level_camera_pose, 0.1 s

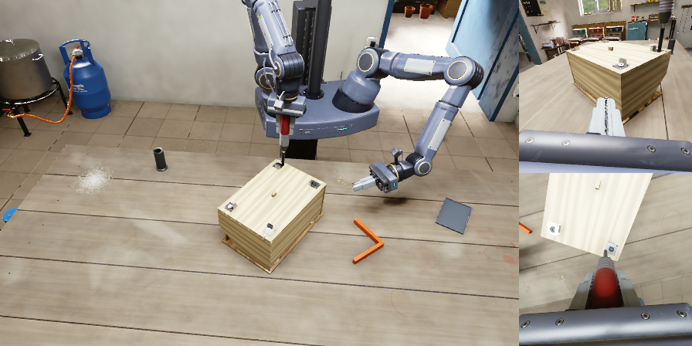R 89 724 1010, 0 100 1, -97 0 25, 31. L 330 881 909, -94 23 -25, -21 18 96, 2. Base. Camera 1033, 1 67 74, 100 -1 0
R522681503500600501403500525031 L583720477406523475479518596002 B500500500

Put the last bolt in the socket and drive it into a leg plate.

R522682503500600501403500526022 L578719477405517475475502597000
